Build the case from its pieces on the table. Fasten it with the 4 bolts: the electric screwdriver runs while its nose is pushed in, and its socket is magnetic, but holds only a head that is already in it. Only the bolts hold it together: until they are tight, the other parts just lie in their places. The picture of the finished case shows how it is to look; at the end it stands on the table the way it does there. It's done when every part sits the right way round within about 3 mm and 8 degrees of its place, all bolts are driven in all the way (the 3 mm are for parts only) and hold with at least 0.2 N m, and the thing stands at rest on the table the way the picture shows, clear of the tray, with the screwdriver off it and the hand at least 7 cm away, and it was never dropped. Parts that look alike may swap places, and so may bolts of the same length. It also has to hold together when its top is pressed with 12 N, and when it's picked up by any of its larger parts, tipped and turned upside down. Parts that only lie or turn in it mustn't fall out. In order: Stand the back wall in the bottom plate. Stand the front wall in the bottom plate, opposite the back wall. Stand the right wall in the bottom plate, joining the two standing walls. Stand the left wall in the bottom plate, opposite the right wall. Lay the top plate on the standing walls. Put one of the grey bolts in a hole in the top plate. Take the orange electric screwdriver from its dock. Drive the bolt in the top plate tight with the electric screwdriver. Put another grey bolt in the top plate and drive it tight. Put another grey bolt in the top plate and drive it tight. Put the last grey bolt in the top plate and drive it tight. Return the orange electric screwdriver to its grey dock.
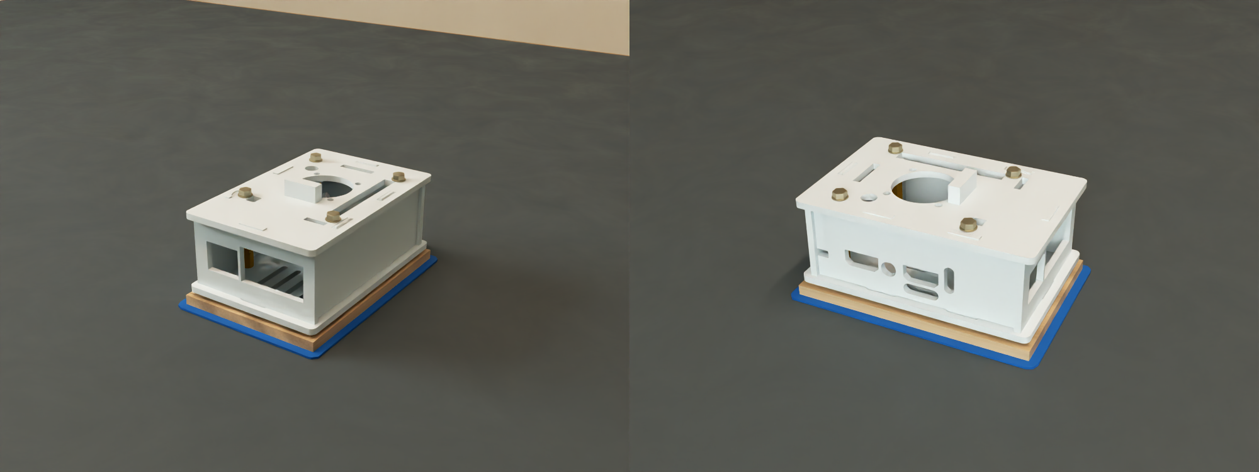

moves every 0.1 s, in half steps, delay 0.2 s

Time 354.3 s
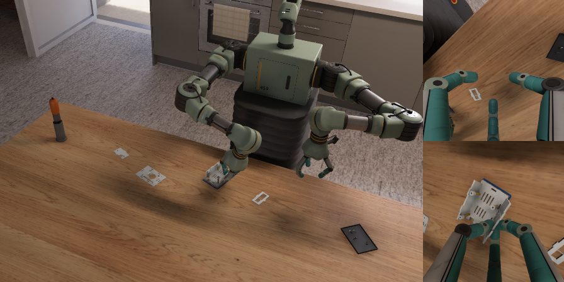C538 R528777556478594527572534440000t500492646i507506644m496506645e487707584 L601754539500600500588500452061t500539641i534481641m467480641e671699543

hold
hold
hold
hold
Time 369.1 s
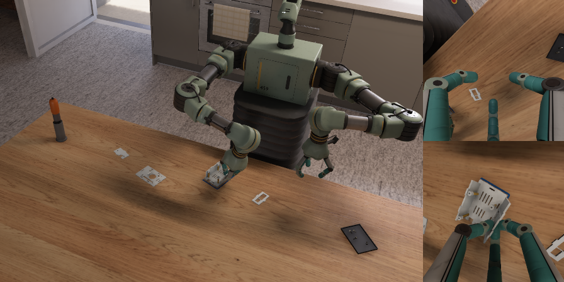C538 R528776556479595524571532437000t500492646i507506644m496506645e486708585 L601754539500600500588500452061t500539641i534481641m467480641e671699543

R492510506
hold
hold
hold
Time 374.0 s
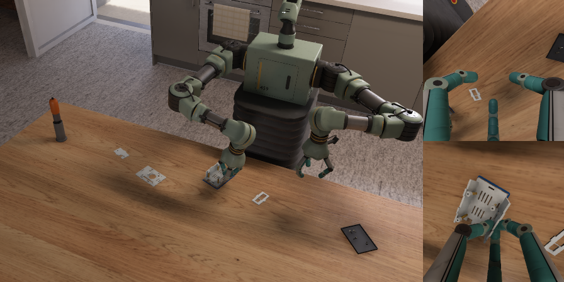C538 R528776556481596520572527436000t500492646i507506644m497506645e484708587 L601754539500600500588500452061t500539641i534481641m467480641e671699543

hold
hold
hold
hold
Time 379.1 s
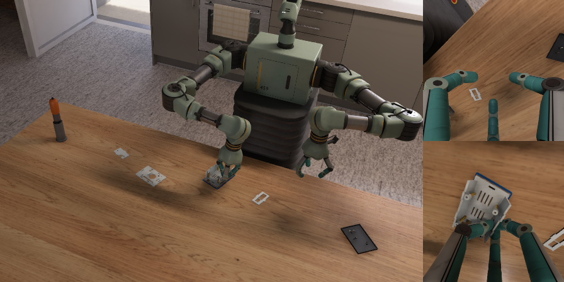C538 R526778557492600502573507433000t500493646i507506644m497506645e472714595 L601754539500600500588500452061t500539641i534481641m467480641e671699543

R493504507490502485500
R493506507491502487500
R495504506492500488500
hold
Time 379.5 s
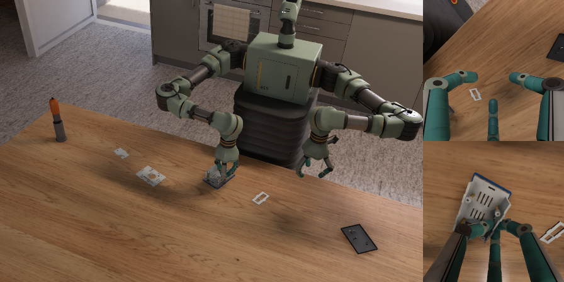C538 R525778558500600496573497432000t500493646i507506644m497506645e467717600 L601754539500600500588500452061t500539641i534481641m467480641e671699543

hold
hold
hold
hold
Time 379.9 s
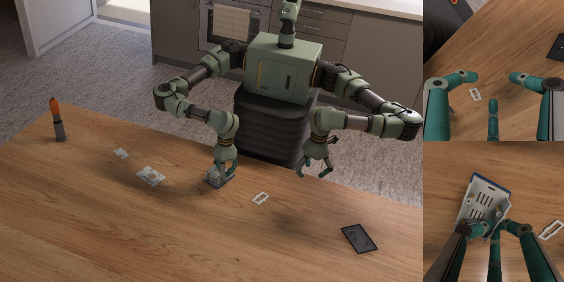C538 R525778558503600494573493432000t500493645i507506644m497506645e466718602 L601754539500600500588500452061t500539641i534481641m467480641e671699543

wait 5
R499498503502500503500
R503494501508500509500
R508490494524500520500
R514488488535498530500
R520486484541498535500
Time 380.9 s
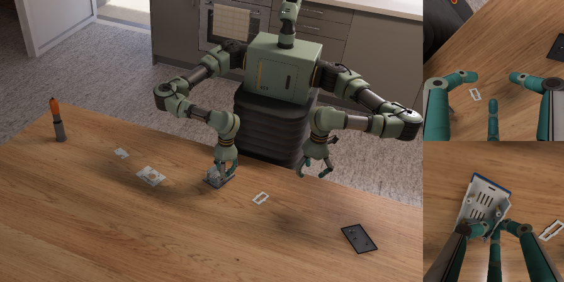C538 R525778558500600498573498432000t500493646i507506644m497506645e468717600 L601754539500600500588500452061t500539641i534481641m467480641e671699543

R520486484538498534500
R517486489531500527500
R510488493521500520500
hold
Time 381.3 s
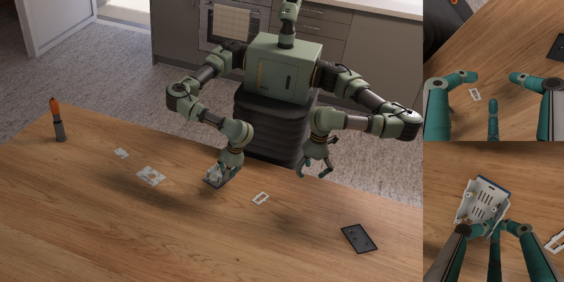C538 R527776556483597518572525435000t500492646i507506644m497506645e482709588 L601754539500600500588500452061t500539641i534481641m467480641e671699543

hold
hold
hold
R501498502
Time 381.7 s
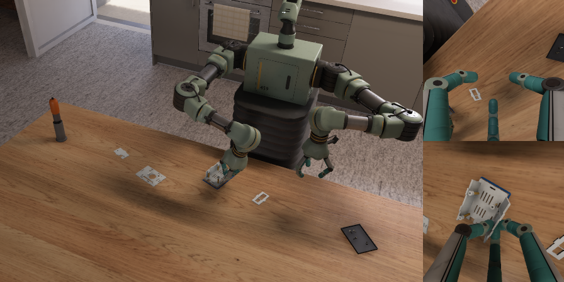C538 R528775556478595522570531436000t500492646i507506644m497506645e486707585 L601754539500600500588500452061t500539641i534481641m467480641e671699543

hold
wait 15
R498500504
R496506505498498504500
R493510507496498505500
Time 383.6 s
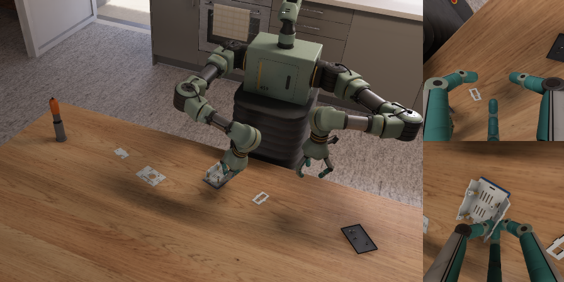C538 R528776555478595522570531436000t500492646i507506644m497506645e486707585 L601754539500600500588500452061t500539641i534481641m467480641e671699543

R491512508
R491512508
R493510507
R496508505
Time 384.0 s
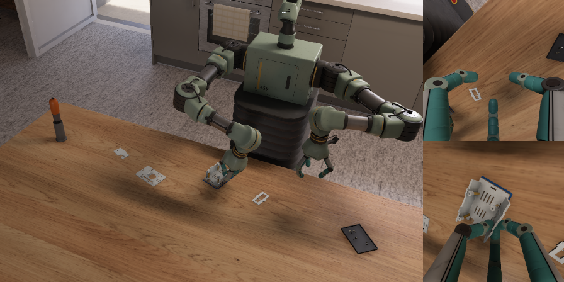C538 R527777556476595521570532437000t500492646i507506644m497506645e486707585 L601754539500600500588500452061t500539641i534481641m467480641e671699543

hold
hold
hold
hold
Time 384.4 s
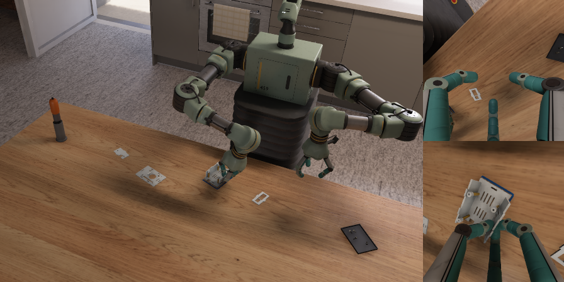C538 R527778556476595521570532436000t500492646i507506644m497506645e486708585 L601754539500600500588500452061t500539641i534481641m467480641e671699543

R498502504
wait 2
R499500503
R498500501498500501500
R500500500495498503500
R500500500493498505500
R500500500490496507500
R501500502490496507500
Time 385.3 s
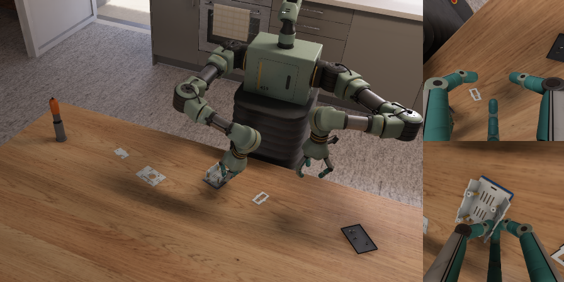C538 R527778556475595520570532436000t500492646i507506644m497506645e486708585 L601754539500600500588500452061t500539641i534481641m467480641e671699543

R501500502489496505500
R499500503489498502500
R498500504488498496500
R496500505486500490500
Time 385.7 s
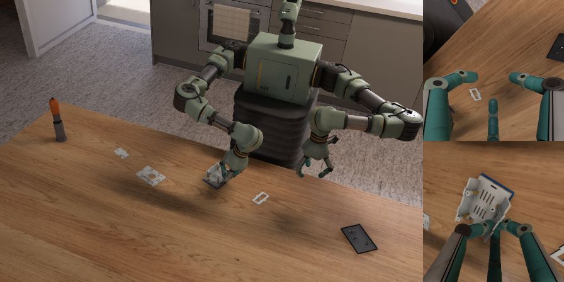C538 R527778556472595515570531436000t500492646i507506644m497506645e486707585 L601754539500600500588500452061t500539641i534481641m467480641e671699543

R493500507484502484500
R492498510483502478500
R491498511483502475500
R491498511484502472500
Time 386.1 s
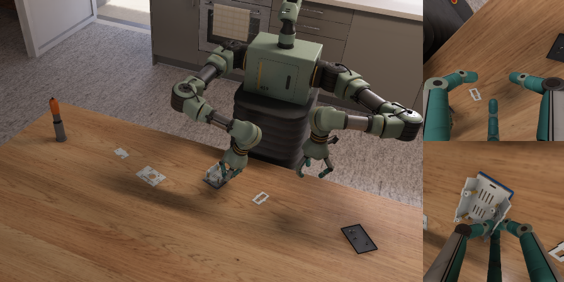C538 R527778556476597508572523434000t500492646i507506644m497506645e481709589 L601754539500600500588500452061t500539641i534481641m467480641e671699543

R491500511485502474500
R491500511486502476500
R492500510488502479500
R492500510489502483500
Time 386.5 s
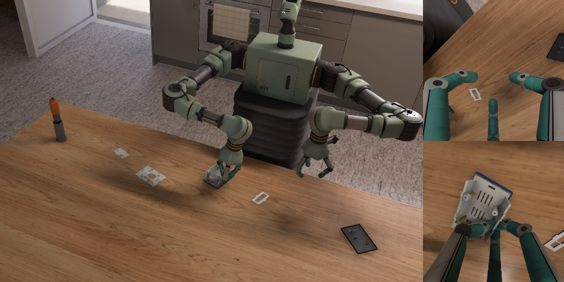C538 R526779557489599500573508432000t500492646i507506644m497506645e472714595 L601754539500600500588500452061t500539641i534481641m467480641e671699543

R494500509491500487500
R496500508491500487500
R497500507493500490500
hold
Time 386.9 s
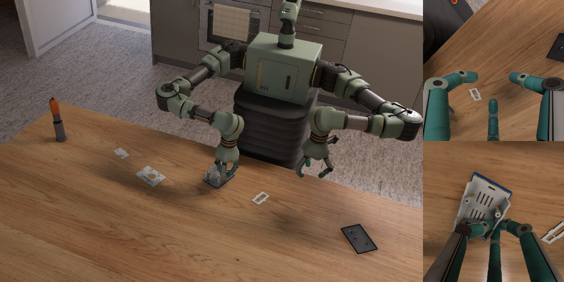C538 R525779558497600495573498431000t500493646i507506644m497506645e468717600 L601754539500600500588500452061t500539641i534481641m467480641e671699543

hold
hold
hold
hold
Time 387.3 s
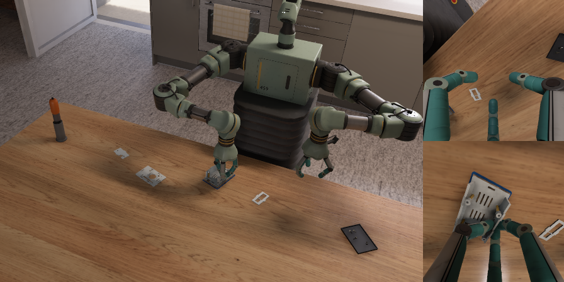C538 R525779558502600491572493431000t500493646i507506644m497506645e466718602 L601754539500600500588500452061t500539641i534481641m467480641e671699543

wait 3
Rt500513493i488491492m514488489
Rt500506497i494496496m507494495
R499498503t500499500i500500501m500500501
Rt500498500i501501500m499501500
R501498502t500497500i502501500m498501500
Rt500497500i503501499m497501499
R500496500t500494500i505502500m493502500
R500494500t500494500i504501501m492501500
R502494499m493501501
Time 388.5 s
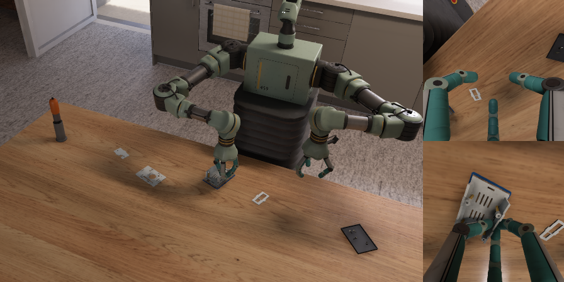C538 R525779558502600492572493431007t500488646i510508644m494508646e466718602 L601754539500600500588500452061t500539641i534481641m467480641e671699543

R502490499t500498501i502500502
R502488499m497500501
R500484500
R501482502
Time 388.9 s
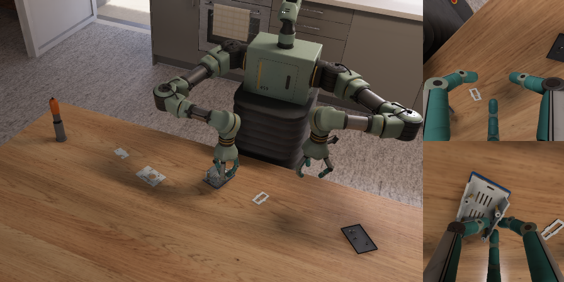C538 R525778558502600492572493431017t500483646i514509646m486509646e466718602 L601754539500600500588500452061t500539641i534481641m467480641e671699543

R499478503
R499472503
R499464503t500497500i503501500m498501500
R499456503
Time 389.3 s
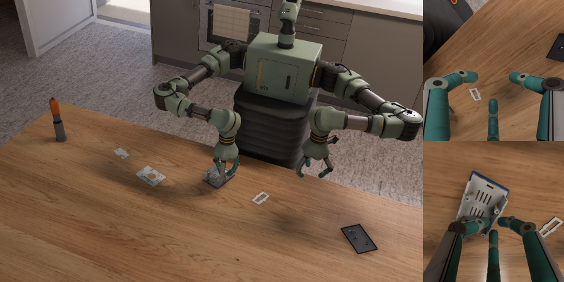C538 R525776558502600492572493431018t500483647i515509647m485509647e466716601 L601754539500600500588500452061t500539641i534481641m467480641e671699543

R499450503i502501500m498501500
R498446501
R498454501
R499468503
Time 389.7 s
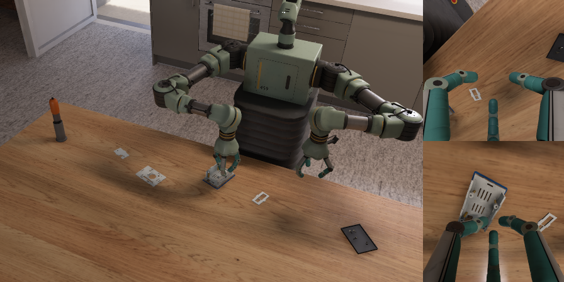C538 R525769558502600492572493431023t500480647i517510647m483510647e466712601 L601754539500600500588500452061t500539641i534481641m467480641e671699543

hold
hold
hold
hold
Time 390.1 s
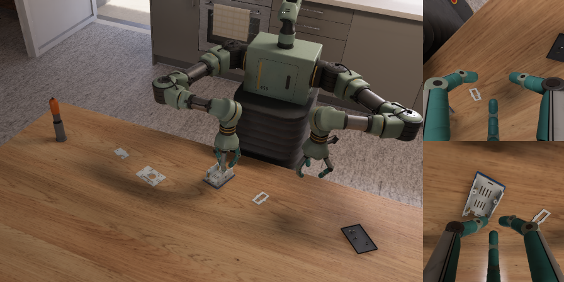C538 R525765558502600492572493431024t500480647i517510647m483510647e466709601 L601754539500600500588500452061t500539641i534481641m467480641e671699543

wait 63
R498496504 L498496501500502500500
R492492510500492500500 L494498502500512500500
R484488519501482502500 L489500502500528500500
R471480532502468503500 L481504501499550498500
R461474546505456504500 L474506501499570498500
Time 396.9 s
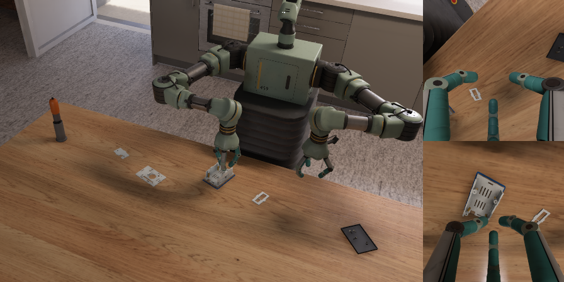C538 R525764558502600492573493432024t500480647i517510647m483510647e465709601 L601754539500600500586500450061t500539641i534481641m467480641e671698543

R449466559505442504500 L468506500499588498500
R440460572508432504500 L464506500500598500500e463480484
R439458573508430504500 L463506499500604500500
R443460568508434504500 L461506500500608500500t500499500i498500500m501501500
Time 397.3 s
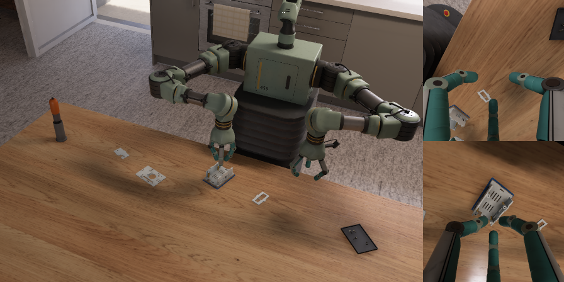C538 R519761565501600494587496451024t500480647i517510647m483510647e459703608 L597755539500600500563500423061t500539641i534481641m467480641e667697541

R455466555507446503500 L461508500500610500500t500499499i499500499m500501499
R466474543506458501500 L463508499500610500500
R477480530504472499500 L463506499500610500500
R485486520503482501500 L463506499498610501500
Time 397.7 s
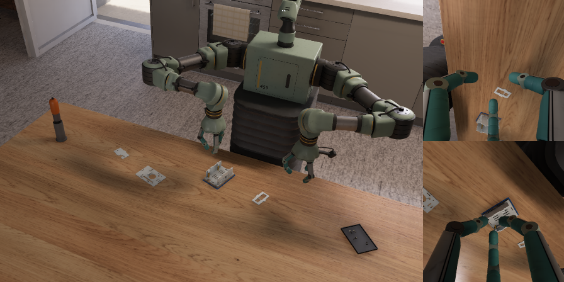C538 R511755574500600498598499482024t500480647i517510647m483510647e453697617 L591756539500600500513500401060t500538640i533481640m467481640e661694539

L461506500498610501500
L462506502498608501500i499501500m501500500
L464506500500608500500i500500499
L466506499500608500500
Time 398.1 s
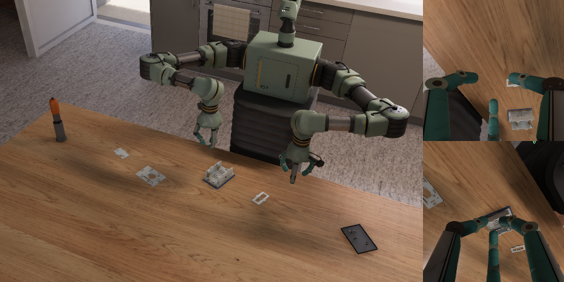C538 R508754577500600499600500492024t500480647i517510647m483510647e451695619 L586758538500600500457500410060t500538640i533481640m467481640e655691537

L464506498500610500500
L464506500500610500500m500500499
L463506499500610500500i500500501
L463506499500610500500t500499500i498501500
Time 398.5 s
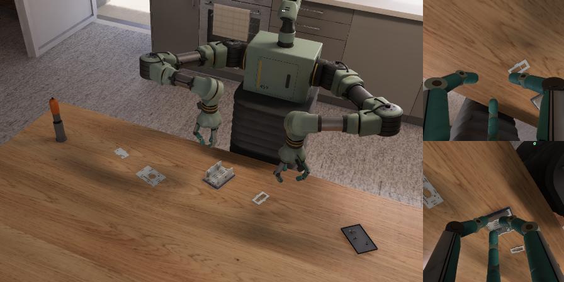C538 R508754578500600500600500493024t500480647i517510647m483510647e451695619 L580759538500600500415500447059t500538640i533481639m468481640e649689536

L463508499500610500500t500499499i499500500
L463510499500608500500
L463514499501604502500
L463520499501598502500
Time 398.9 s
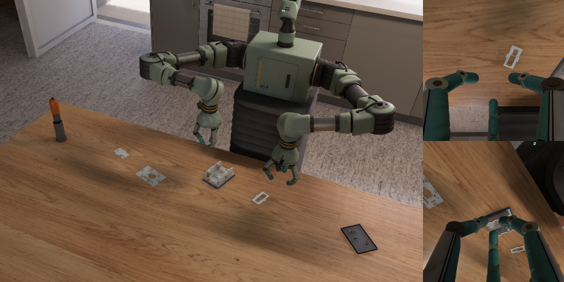C538 R508754578500600500600500493024t500480647i517510647m483510647e451695619 L574760537501600500400501502058t500537639i532481639m468481639e642687535

L463532499499586503500
L461544500498572501500
L463556499498554501500
L463564496500538500500
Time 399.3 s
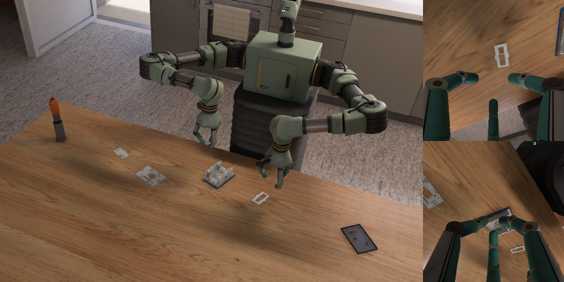C538 R508754578500600500600500493024t500480647i517510647m483510647e451695619 L569764537500600501413500550058t500537639i532481639m468481639e636688534

L469562497500524500500
L476556500
L483542500
L488528501
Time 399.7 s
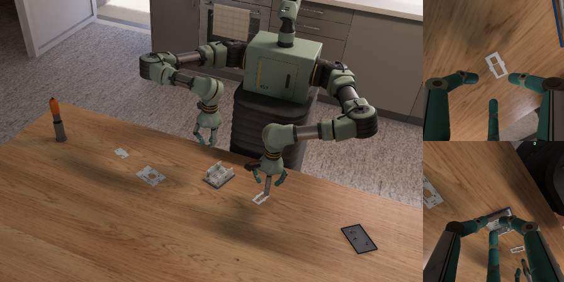C538 R508754578500600500600500493024t500480647i517510647m483510647e451695619 L563773536501600501426500567058t500537639i532481639m468481639e629693534

L494514502
hold
hold
hold
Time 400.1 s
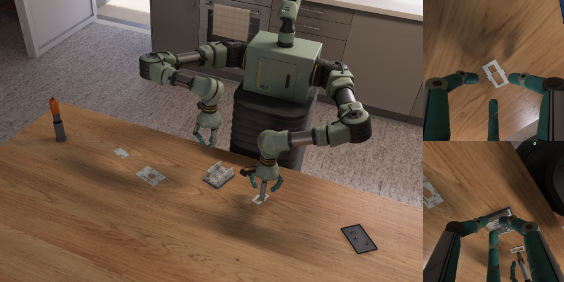C538 R508754578500600500600500493024t500480647i517510647m483510647e451695619 L561778536500600500427500568058t500537639i532481639m468481639e627696533

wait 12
L501504502
L501518502
L504528502
L504532502
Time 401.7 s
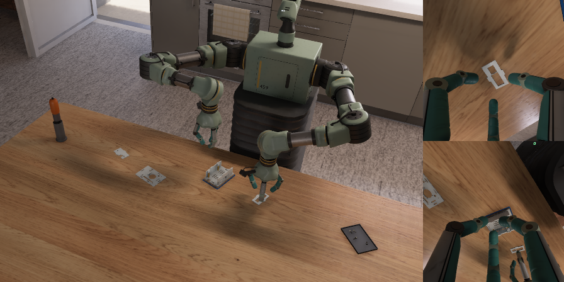C538 R508754578500600500600500493024t500480647i517510647m483510647e451695619 L561779536500600500427500568058t500537639i532481639m468481639e627696533

L504530502
L504528502
L503524501t500499500i498501499m502501499
L501522502t500496499i495504498m506504498
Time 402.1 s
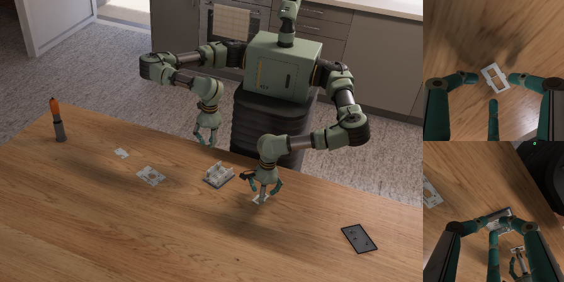C538 R508754578500600500600500493024t500480647i517510647m483510647e451695619 L561784536500600500427500568058t500537639i532481639m468481639e627700533

L501518502t500495499i493505498m508504498
L501514502t500495498i494504497m507504497
L501510502i497502498m503502498
L503512501i498501498m502502498
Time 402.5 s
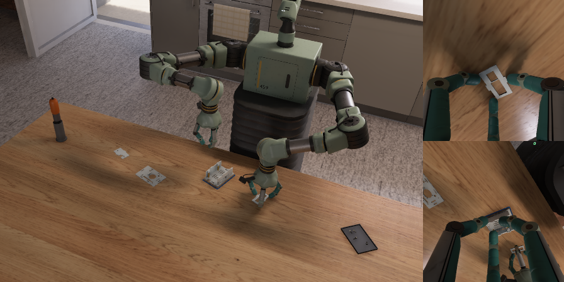C538 R508754578500600500600500493024t500480647i517510647m483510647e451695619 L561787536500600500427500568049t500534638i528484637m472484638e626701533

Lt500498499i500500499m500500499
L506510498t500497498i497502495m502502495
Lt500491495i495504495m505503495
Lt500492496i496503496m504502496
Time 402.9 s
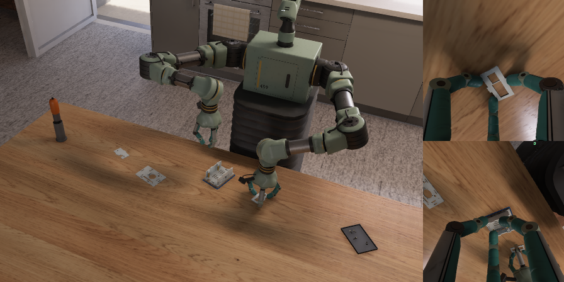C538 R508753578500600499600500493024t500480647i517510647m483510647e451695619 L561788537500600501427499568044t500533636i525485635m476486635e626702533

Lm502502499
L506502501
L506494501i497505498
L506486501m501503499
L504474502t500491497i496506497m501504499
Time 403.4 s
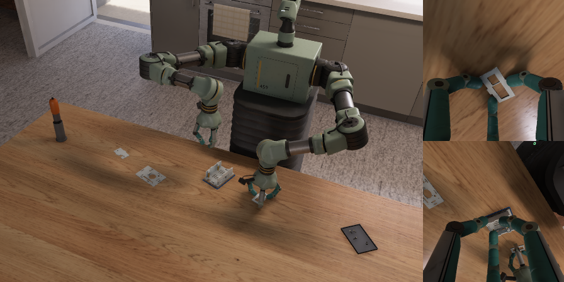C538 R508754578500600500600500493024t500480647i517510647m483510647e451695619 L561788536500600500427499568042t500533633i524484633m478486632e626703533

L501462502i495507497m502505498
L501450502
L503446501
L503452501i496507497
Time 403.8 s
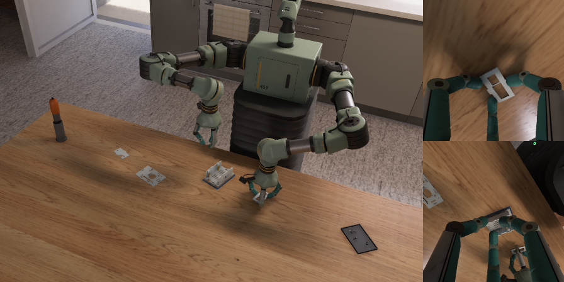C538 R508754577500600500600500493024t500480647i517510647m483510647e451695619 L561785536500600500427500568042t500532634i524484633m478485632e627700533

L501464502m501505499
L501478502
hold
hold
